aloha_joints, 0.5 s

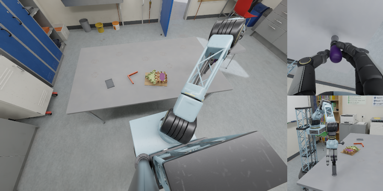R joints 44 59 -22 59 20 66 15, 572 -713 178, 0 0 -100, 19 -98 0, 27, tips 0 -25 175, 30 11 177, 0 25 177, -30 96 175. Torso joints 502. Base. Camera 3 185 875, 47 -13 -88, -26 -96 0
[0.774, 1.026, -0.376, 1.021, 0.349, 1.150, 0.257, 0.18, 0.000, -0.025, 0.175, 0.030, 0.011, 0.177, 0.000, 0.025, 0.177, -0.030, 0.096, 0.175, 0.502, 0.000, 0.000, 0.000]

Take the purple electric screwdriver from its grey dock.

[0.772, 0.961, -0.386, 0.980, 0.330, 1.253, 0.274, 0.08, 0.000, -0.002, 0.165, 0.030, -0.008, 0.169, 0.000, 0.005, 0.170, -0.030, 0.094, 0.176, 0.502, 0.000, 0.000, 0.000]
